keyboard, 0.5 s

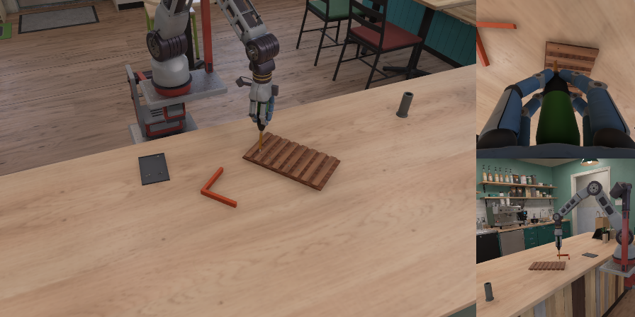R 78 746 1058, 3 100 0, 41 -1 91, 7, tips 20 -10 145, 18 13 146, -18 13 145, -18 -12 145. Base. Camera 928, 0 66 75, 100 0 0

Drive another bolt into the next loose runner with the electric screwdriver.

> d4 f7 i1 l1 x7
